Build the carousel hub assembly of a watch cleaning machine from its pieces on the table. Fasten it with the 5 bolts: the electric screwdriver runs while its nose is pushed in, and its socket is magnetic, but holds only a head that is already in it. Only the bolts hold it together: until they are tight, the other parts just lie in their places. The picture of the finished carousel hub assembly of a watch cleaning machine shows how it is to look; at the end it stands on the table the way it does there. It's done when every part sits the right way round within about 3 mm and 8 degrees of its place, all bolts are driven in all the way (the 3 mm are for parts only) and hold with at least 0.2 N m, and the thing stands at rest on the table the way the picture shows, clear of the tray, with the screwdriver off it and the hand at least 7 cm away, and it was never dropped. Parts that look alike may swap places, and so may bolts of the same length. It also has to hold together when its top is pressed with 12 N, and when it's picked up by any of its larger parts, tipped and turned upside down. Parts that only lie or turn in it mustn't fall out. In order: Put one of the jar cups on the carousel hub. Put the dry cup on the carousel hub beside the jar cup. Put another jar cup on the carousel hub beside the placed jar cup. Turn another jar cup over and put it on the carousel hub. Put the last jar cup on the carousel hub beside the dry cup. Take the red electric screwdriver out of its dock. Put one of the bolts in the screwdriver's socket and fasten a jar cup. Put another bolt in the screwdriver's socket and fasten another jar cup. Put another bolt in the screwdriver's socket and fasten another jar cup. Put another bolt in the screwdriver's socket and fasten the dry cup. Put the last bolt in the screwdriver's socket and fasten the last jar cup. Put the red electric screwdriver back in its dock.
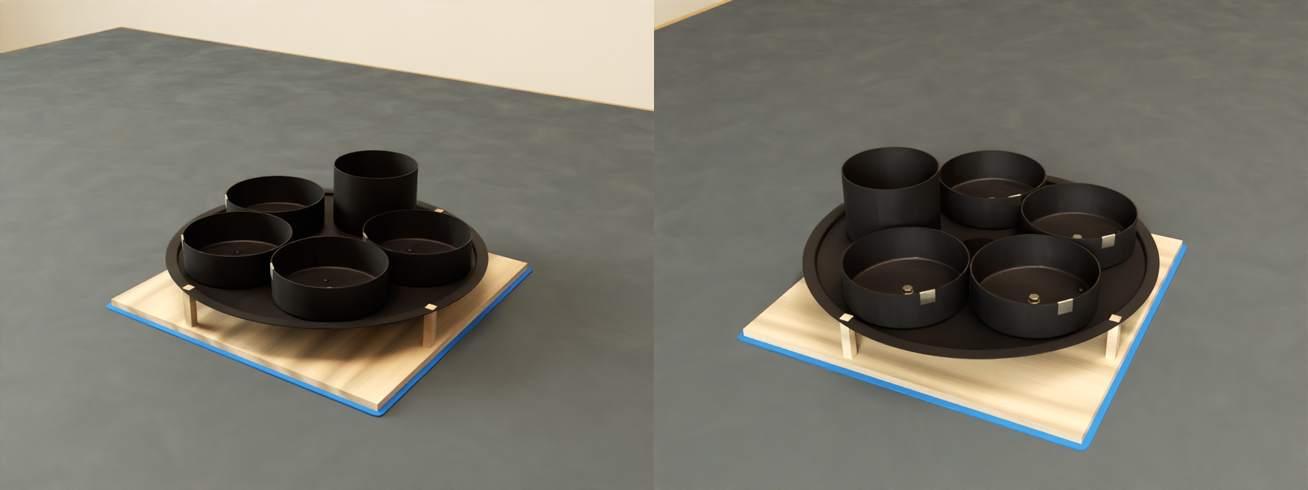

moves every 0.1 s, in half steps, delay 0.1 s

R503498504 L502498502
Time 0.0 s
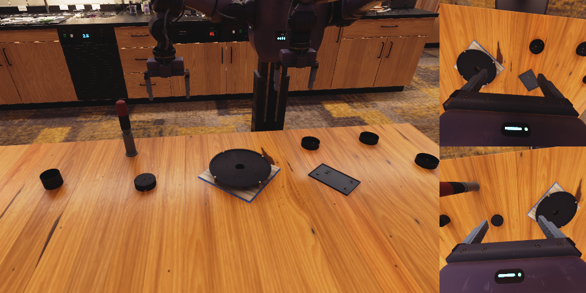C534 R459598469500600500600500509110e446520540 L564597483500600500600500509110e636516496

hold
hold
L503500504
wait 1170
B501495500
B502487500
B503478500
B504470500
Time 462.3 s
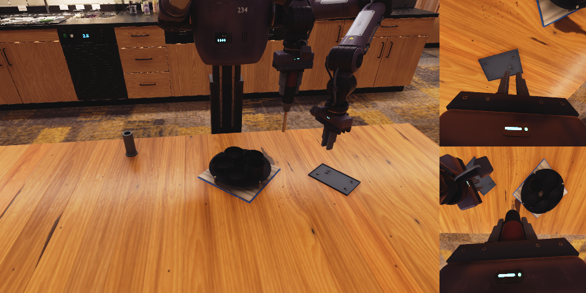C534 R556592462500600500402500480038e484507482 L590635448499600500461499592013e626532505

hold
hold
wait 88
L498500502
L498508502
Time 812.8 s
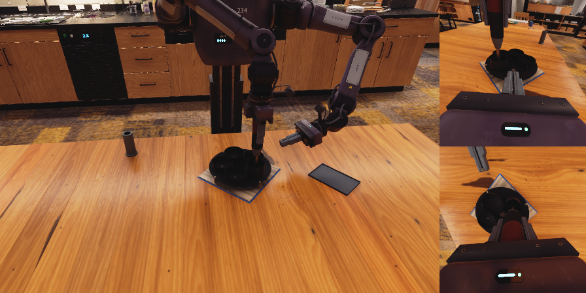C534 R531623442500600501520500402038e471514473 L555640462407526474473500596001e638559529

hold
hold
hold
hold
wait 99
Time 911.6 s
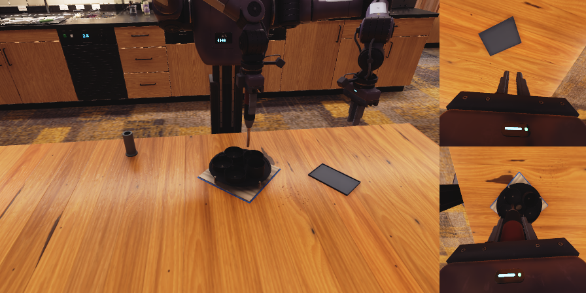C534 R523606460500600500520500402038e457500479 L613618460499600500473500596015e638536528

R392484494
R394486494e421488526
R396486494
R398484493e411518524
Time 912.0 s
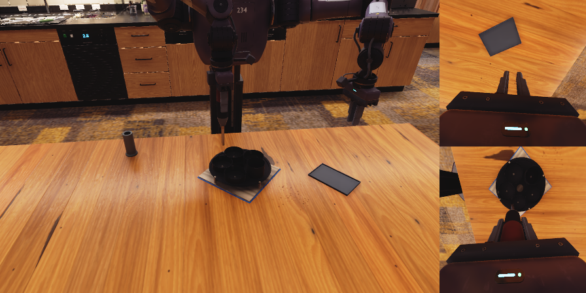C534 R500603458501600500521500402038e437497484 L612618460500600500473500596015e638536528

R396484492e400544519
R391484490e401550525
R392486492
R404488496
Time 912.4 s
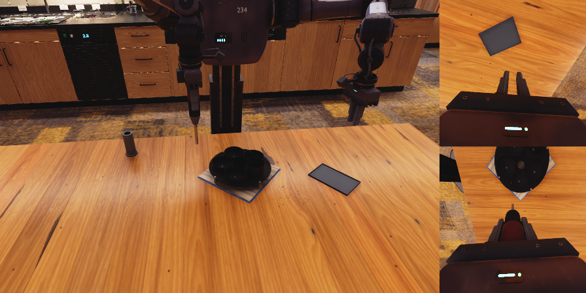C534 R477600456501600500521500402038e415504490 L613618460500600500473500596015e638536528

R423492500
R452502501
R478510499
R494508499
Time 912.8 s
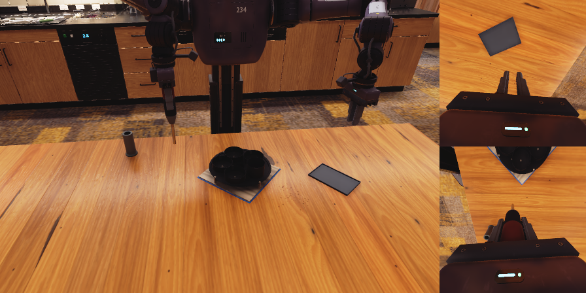C534 R460599455501600500521500402038e403509499 L612618460500600499473500596015e638536528

hold
hold
R499496504
hold
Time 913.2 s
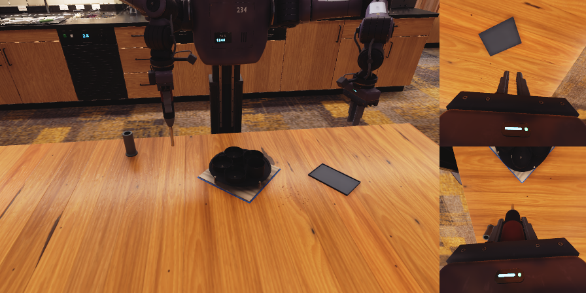C534 R460601455500600500521500402038e403509498 L613618460500600500473500596015e638536528

hold
hold
hold
B498497500
B492489500
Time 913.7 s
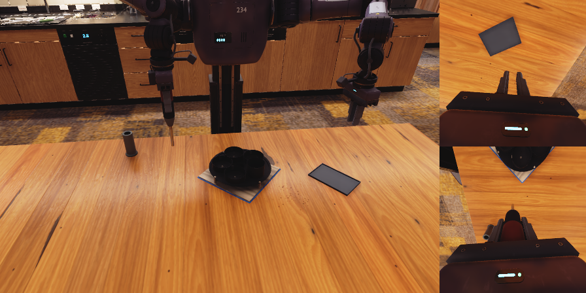C534 R460601455500600500521500402038e403509498 L613618460500600500473500596015e638536528

B484478500
B477467500
B471458500
B467453500
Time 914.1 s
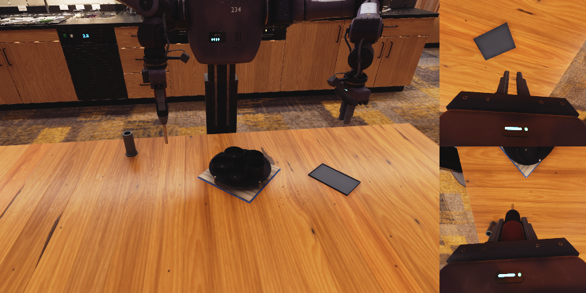C534 R451601460500600500521500402038e393509504 L604619465499600500473500596015e629536534

B465451500
B465451500
B467453500
B471459500
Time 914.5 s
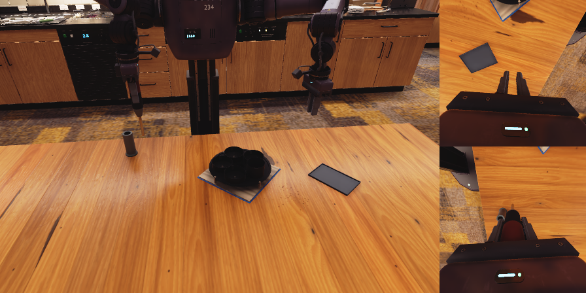C534 R427601474500600500520500402038e371509517 L580618479500600499473500596015e606536547

B477467500
B483476500
B491487500
hold
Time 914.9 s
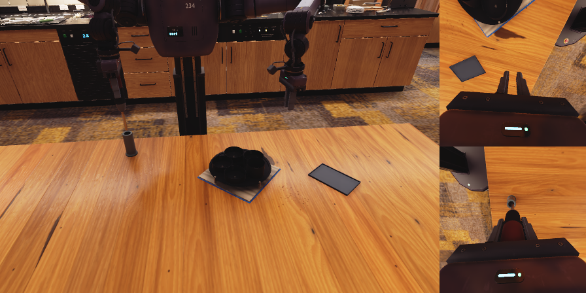C534 R410601483501600500521500402038e355509526 L563618489500600499473501596015e590536556

hold
hold
hold
hold
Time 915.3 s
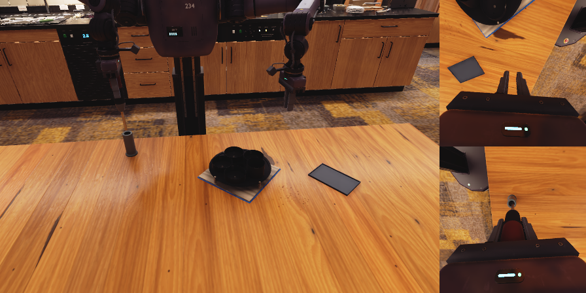C534 R411601483500600500521500402038e354509527 L564619488499600500472500596015e589536556

hold
hold
hold
hold
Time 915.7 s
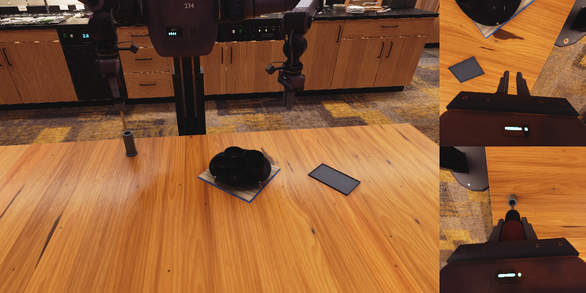C534 R410601484500600500520500402038e354509527 L563618489500600499473501596015e589536557

hold
hold
hold
hold
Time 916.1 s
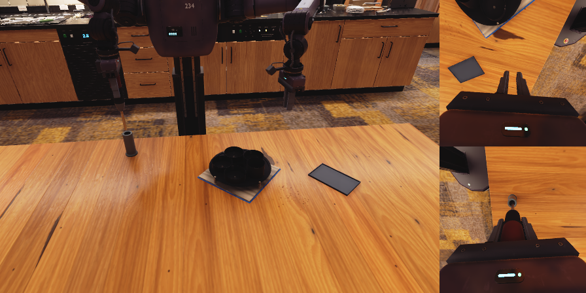C534 R411601483500600500521500402038e354509527 L563618489500600500473500596015e589536557

hold
hold
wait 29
R501506504
R501516506
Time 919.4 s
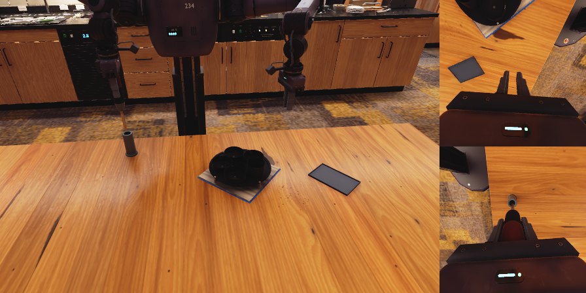C534 R410601483500600500521500402038e354509527 L563618489500600500473500596015e589536557

R501526506
R501532506
R501538504
R498544502e499534478
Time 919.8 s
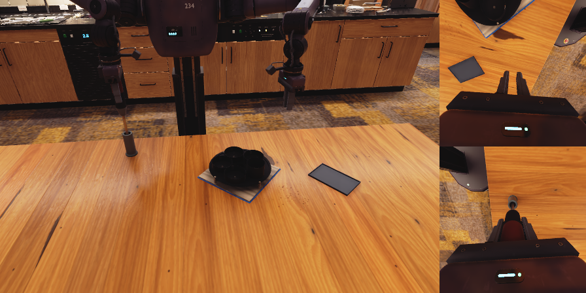C534 R411607484500600500521500402038e354511525 L563618489500600500473500596015e589536557

R500548502e494550475
R501552504
R498552502
R498548502e503534481
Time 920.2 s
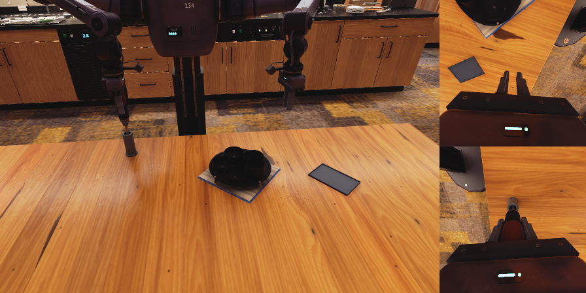C534 R411618484500600500520500402038e353520520 L563618489500600500473500596015e589536557

R501534504
R498520502e499526492
R498508500
R500502502
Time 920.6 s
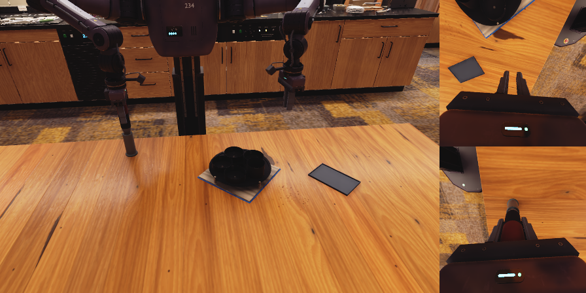C534 R411627484500600500521500402038e353526518 L563618489500600500473500596015e589536557

hold
hold
hold
hold
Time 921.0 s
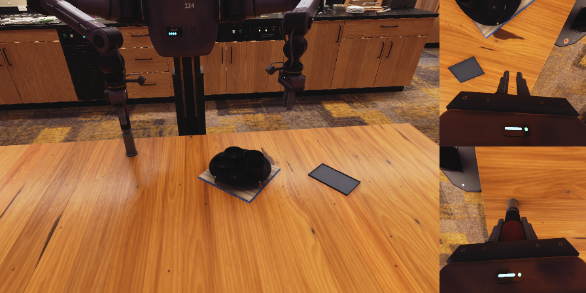C534 R411628484500600500520500402038e353527517 L563618489500600500473500596015e589536557

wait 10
R500500502500500498529
hold
hold
hold
R498500502500500500500
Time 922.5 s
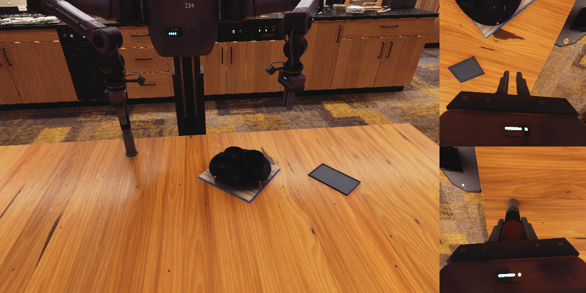C534 R411628484500600500521500402043e353527517 L563618489500600499473500596015e589536557

hold
hold
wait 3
R500498502
R500492502
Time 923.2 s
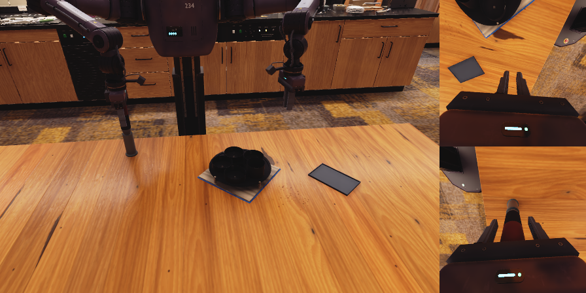C534 R411628484500600500521500402067e353527517 L563618489500600500473500596015e589536557

R500484502
R498464502
R498444500
R498430500
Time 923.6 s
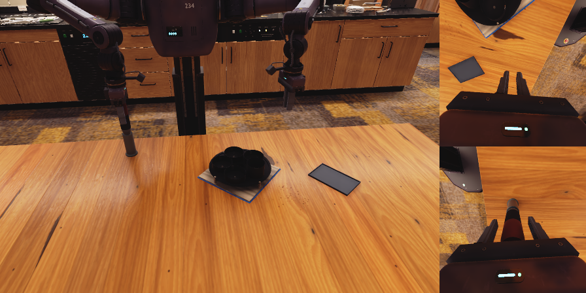C534 R411624484500600500521500402067e352525519 L563618489500600500473500596015e589536557

R498424502
R498426502
R498434500e506464513
R498456500
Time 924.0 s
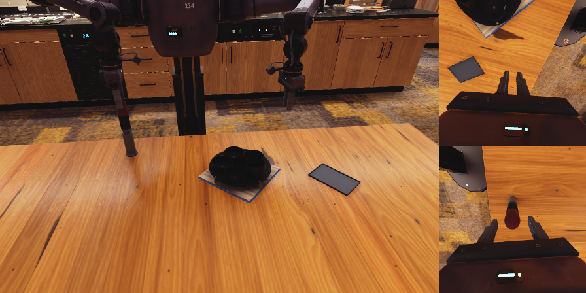C534 R411608484500600500521499402067e351520523 L563618489500600499473500596015e589536557

R498476502e509476505
R498490502
hold
hold
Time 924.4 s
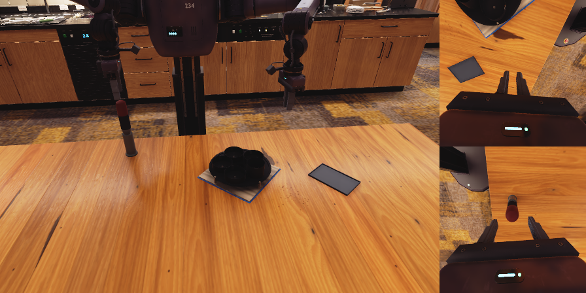C534 R411601484500600500521500402067e352515525 L563618489500600499473500596015e589536557

hold
hold
hold
hold
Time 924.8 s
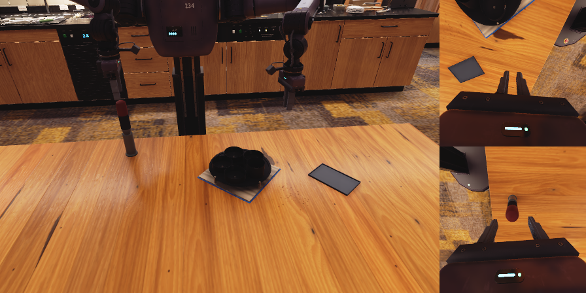C534 R411601484500600500521500402067e352515525 L563618489500600500473500596015e589536557

hold
hold
hold
hold
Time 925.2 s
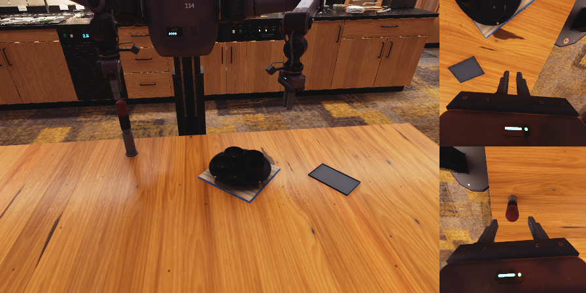C534 R411601484500600500521500402067e352515525 L563618489500600500473500596015e589536557

done
